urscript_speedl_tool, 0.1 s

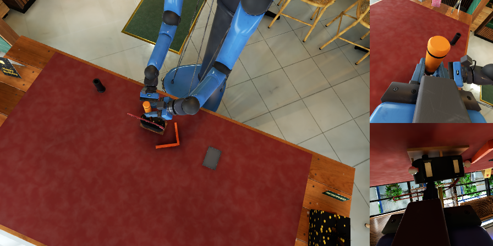R -121 1064 385, -8 49 -87, 100 1 -9, 0. L -104 921 355, -84 54 9, 10 -1 100, 32. Base. Camera 1154, 7 95 31, 100 -7 0

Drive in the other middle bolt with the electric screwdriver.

speedl(in_tool([0.000, 0.000, 0.000, 0.00, 0.00, 0.00]), a=5) # right
rq_move(254) # right
speedl(in_tool([-0.002, -0.003, 0.004, 0.00, 0.00, 0.00]), a=5) # left
rq_move(255) # left
set_base([0.000, 0.000, 0.00])
